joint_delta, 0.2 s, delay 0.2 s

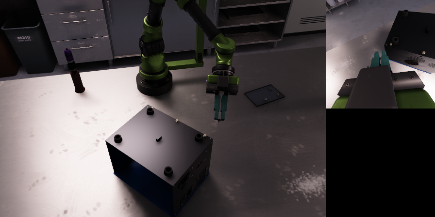R joints -19 14 19 113 -92 54 94, 465 162 981, 77 -24 -59, -30 -95 -1, 8. Camera 1039 -63 1587, -72 7 -69, 13 99 -4

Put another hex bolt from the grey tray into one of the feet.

R522538464464369601563492
